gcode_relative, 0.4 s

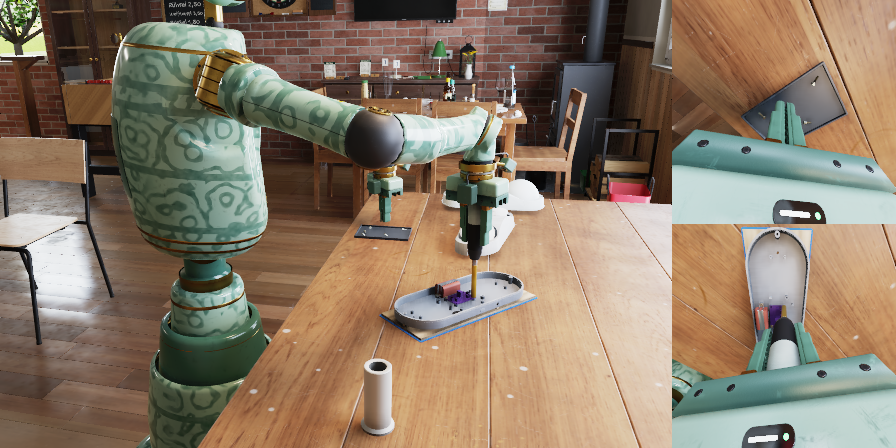R 508 -363 149, 1 -4 -100, 49 -87 4, 30. L 510 127 39, 3 0 -100, 21 -98 0, 2. Base. Camera -52 -1305 542, 26 91 -32, 96 -29 -2

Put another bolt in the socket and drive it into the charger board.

T1 G91 G1 X0.8 Y-4.1 Z7.0 A2.3 B0.3 C0.1 S0.0
T2 G91 G1 X0.0 Y0.0 Z0.0 A0.0 B0.0 C0.0 S0.3
